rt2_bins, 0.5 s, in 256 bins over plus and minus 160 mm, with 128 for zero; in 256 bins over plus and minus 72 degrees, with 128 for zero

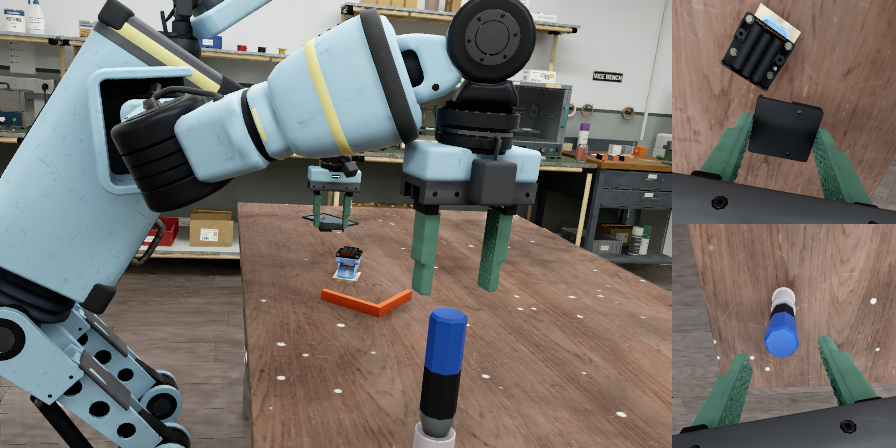R 300 -745 254, 0 0 -100, 100 0 0, 59. L 463 37 110, 0 0 -100, -98 19 0, 53. Base. Camera 5 -1199 422, 35 91 -23, 94 -34 7

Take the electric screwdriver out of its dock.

0 128 128 128 128 128 128 118 139 95 134 128 128 202 163 128 128 128
